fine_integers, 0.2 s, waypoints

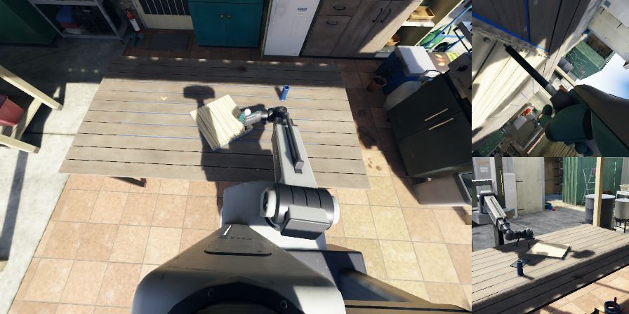R 563 178 150, 62 78 -5, -77 60 -19, 0, tips 35 65 102, 18 32 74, 5 29 74, -8 26 68, -20 28 68. Base. Camera 10 173 884, 36 1 -93, 3 -100 0
56291,17820,15035,-8577,14111,5366,0,3530,6545,10162,1832,3183,7444,515,2907,7394,-838,2608,6832,-1962,2753,6777,0,0,0

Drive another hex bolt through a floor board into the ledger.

56334,17722,14927,-8642,14199,5331,0,3357,6768,10059,1956,3180,7397,516,2906,7384,-838,2789,5539,-1855,2853,4973,-8,18,-1
